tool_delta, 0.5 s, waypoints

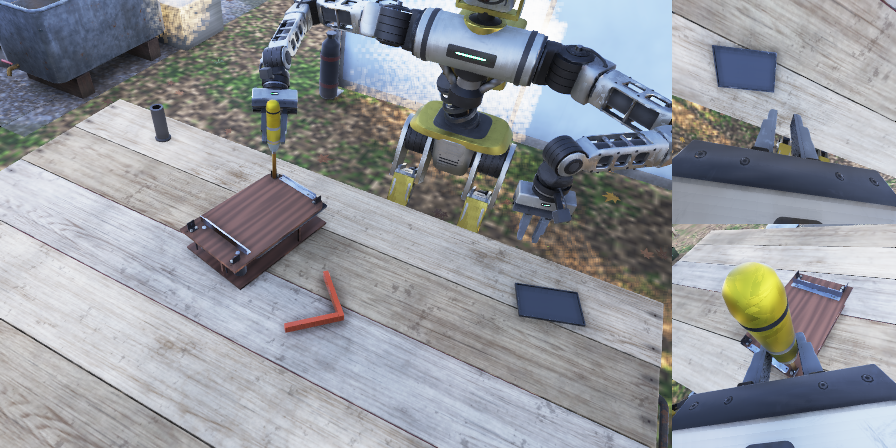R -114 717 1028, 1 61 -80, -100 -1 -3, 33. L 458 743 751, 0 100 -1, -96 0 28, 20. Base. Camera 921, 4 70 71, 100 -6 0

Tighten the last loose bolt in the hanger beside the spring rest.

R496500504500499500490 L500500500500500500500
